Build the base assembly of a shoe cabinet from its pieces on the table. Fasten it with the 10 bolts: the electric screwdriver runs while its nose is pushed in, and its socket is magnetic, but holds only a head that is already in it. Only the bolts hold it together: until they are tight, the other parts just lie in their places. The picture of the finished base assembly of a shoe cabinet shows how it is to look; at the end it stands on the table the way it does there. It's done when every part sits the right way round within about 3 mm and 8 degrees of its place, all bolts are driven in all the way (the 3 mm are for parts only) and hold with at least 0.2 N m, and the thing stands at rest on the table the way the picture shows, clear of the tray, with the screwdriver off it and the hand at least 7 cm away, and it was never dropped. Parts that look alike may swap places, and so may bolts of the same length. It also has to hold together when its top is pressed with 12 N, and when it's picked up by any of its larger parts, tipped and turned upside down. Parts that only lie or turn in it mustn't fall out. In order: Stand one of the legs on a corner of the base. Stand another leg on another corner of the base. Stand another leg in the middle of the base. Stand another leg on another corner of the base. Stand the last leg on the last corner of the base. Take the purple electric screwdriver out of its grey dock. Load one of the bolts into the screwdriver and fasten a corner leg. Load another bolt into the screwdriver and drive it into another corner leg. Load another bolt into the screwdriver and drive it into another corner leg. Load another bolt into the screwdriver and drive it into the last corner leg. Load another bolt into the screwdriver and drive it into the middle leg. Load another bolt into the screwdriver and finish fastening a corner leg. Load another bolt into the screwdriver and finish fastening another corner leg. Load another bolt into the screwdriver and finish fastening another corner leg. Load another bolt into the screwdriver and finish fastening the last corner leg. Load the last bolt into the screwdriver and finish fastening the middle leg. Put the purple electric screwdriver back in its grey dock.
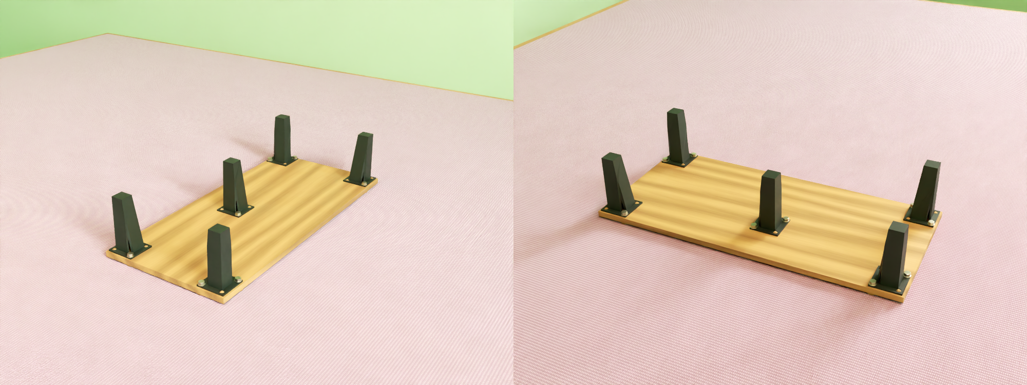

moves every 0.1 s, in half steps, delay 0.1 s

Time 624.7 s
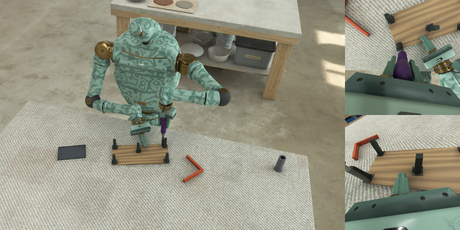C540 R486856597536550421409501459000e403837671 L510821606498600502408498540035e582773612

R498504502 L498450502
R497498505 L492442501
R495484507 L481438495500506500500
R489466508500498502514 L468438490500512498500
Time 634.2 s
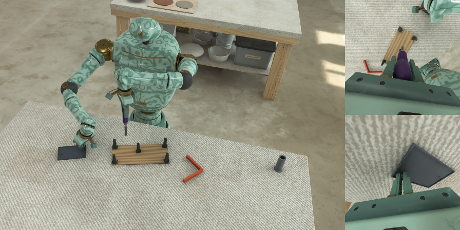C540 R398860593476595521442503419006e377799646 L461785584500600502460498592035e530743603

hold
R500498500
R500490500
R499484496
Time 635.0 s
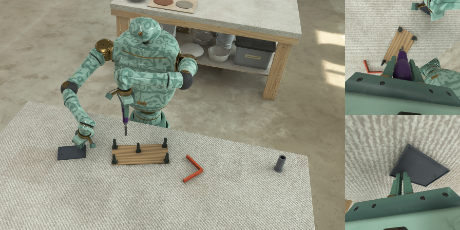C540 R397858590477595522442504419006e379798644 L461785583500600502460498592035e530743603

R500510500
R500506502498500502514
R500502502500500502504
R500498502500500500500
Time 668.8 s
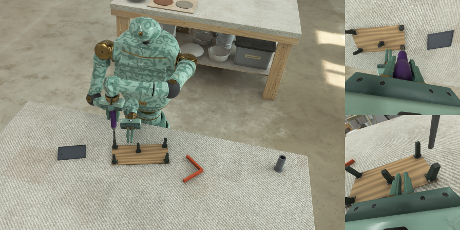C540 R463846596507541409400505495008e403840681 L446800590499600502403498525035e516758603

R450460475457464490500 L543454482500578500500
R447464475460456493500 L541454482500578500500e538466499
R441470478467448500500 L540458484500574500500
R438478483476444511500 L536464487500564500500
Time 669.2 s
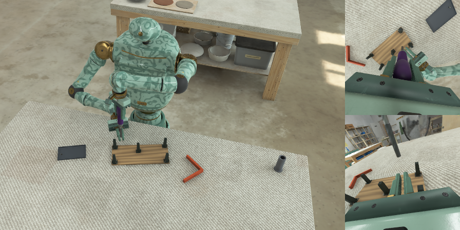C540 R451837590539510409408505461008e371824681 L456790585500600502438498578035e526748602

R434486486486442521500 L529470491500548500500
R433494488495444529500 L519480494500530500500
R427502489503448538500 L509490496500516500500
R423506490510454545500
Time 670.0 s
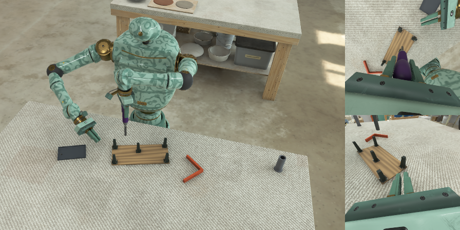C540 R421839585571552453458478412008e351789675 L461786584500600502460498592035e530744603

R406522489534492553500
R405520491534500553500
R405518493536508552500 L500496502
R405516493538516550500
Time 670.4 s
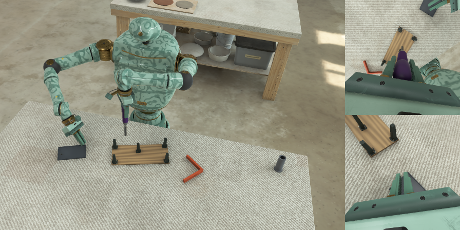C540 R401844583546584472466487407008e352778667 L461786584500600502460498592035e530744603

R405516491539524544500
R405514491538530542500
R413512492535534536500
R428512493530534531500
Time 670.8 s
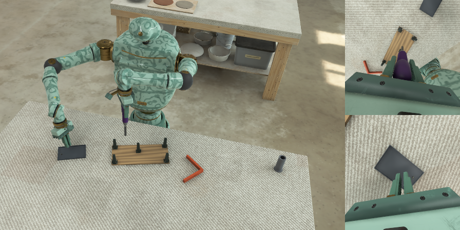C540 R380848582516598491449500414008e358771656 L461786584500600502460498592035e530744603

R446510496521528523500
R467504496513518514500
R484500499506510509500
hold
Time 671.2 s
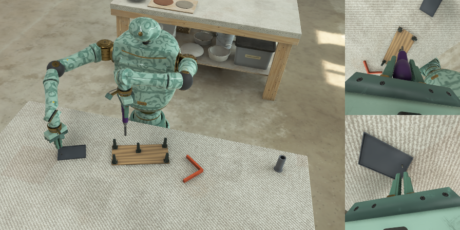C540 R372850581505600501437503423008e362771651 L461786584500600502460498592035e530744603

hold
hold
hold
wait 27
R500498500502500500505
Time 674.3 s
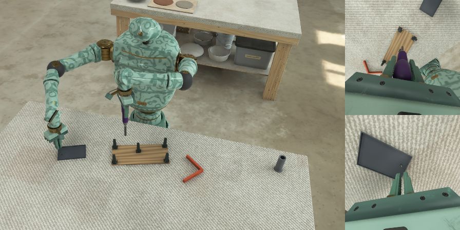C540 R372850581503600500436502423008e363770650 L461786584500600502460498592035e530744603

R502502500503498504500
R502508500506494509497
R504514497512488518500
R505520495517484525500
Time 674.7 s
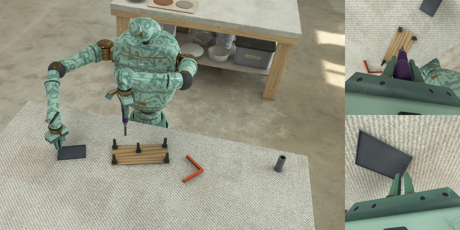C540 R372852581497600506439502421010e366771646 L461786584500600502460498592035e530744603

R507524493519482527500
R509526492519482527500
R507524495514486522500
R504520497509490515500
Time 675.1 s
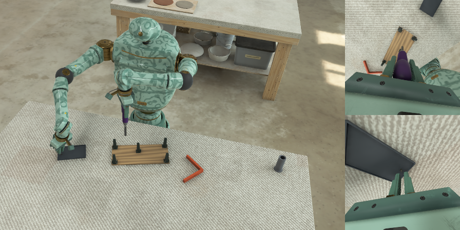C540 R374858579477596517449503414010e379774637 L461786584500600502460498592035e530744603

R500514500505496507500
R500508502
R500504502
R500502502
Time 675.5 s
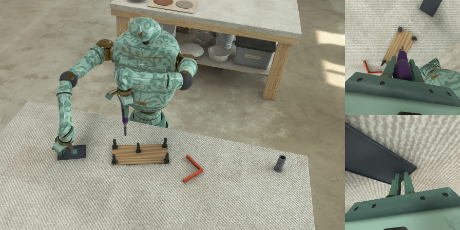C540 R374860579474595519451504413010e382776635 L461786584500600502460498592035e530744603

hold
hold
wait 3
R500500502500500500497
R500500502500500500508
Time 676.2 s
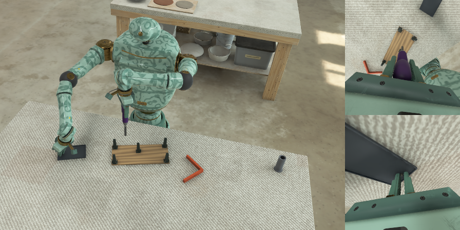C540 R374860579474595519450504413009e382776635 L461786584500600502460498592035e530744603

R500500502500500500497
R500500502500500500497
hold
hold
hold
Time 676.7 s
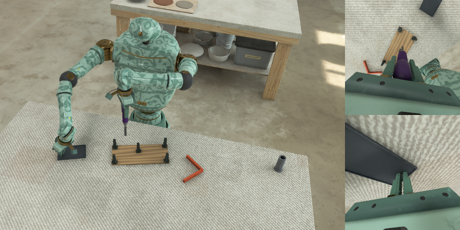C540 R374860579474595519451504413006e382776635 L461786584500600502460498592035e530744603

R500500500500500500508
hold
hold
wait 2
R500496502
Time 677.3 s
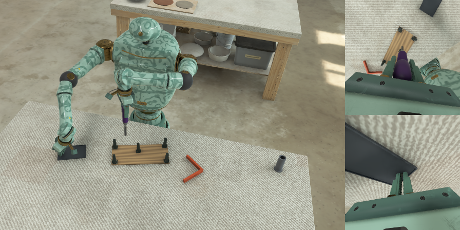C540 R374860579474595519450504413006e382776635 L461786584500600502460498592035e530744603

R500488502
R507484505
R518486509
R518494507
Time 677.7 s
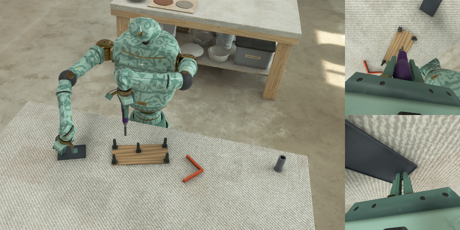C540 R375858580474595519451504413006e381774636 L461786584500600502460498592035e530744603

R513506504
R507510503
R503508504500500500514
R500504502498500500504
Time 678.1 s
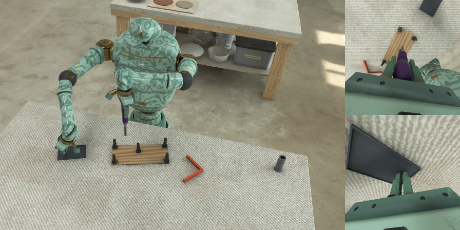C540 R377860580474595519450504413006e381774635 L461786584500600502460498592035e530744603

hold
R500496502500500500497
R500490502
R500484502497502494497
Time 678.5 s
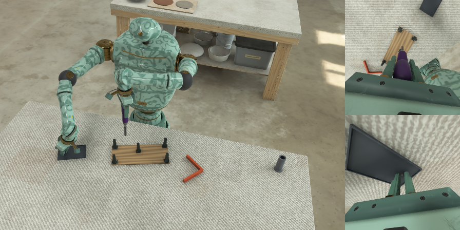C540 R377859580474595519451503413015e381774636 L461786584500600502460498592035e530744603

R498478502492506489497
R497474505486512482500
R495470507481518477497
R495472507481520473500
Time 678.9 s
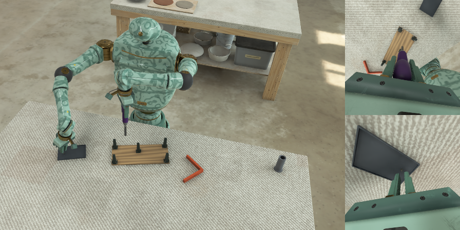C540 R377855581484598513445502416010e375771639 L461786584500600502460498592035e530744603

R497478507483520473500
R499484504486516478500
R499490504492510487500
R498494502495504493500
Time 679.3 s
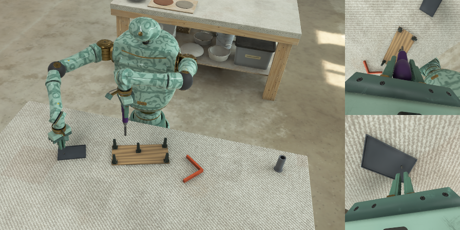C540 R376850582502600502435503424008e363770649 L461786584500600502460498592035e530744603

hold
hold
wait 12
R500500502
R500506502
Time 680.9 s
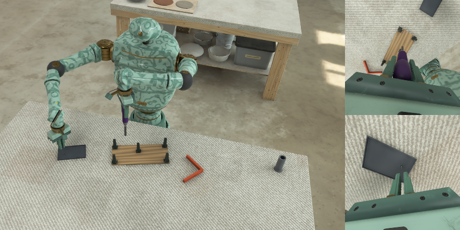C540 R376850582504600501435503424008e363770650 L461786584500600502460498592035e530744603

R501514504500502500500
R500524502500504500500
R500532500
R500534502500502500500
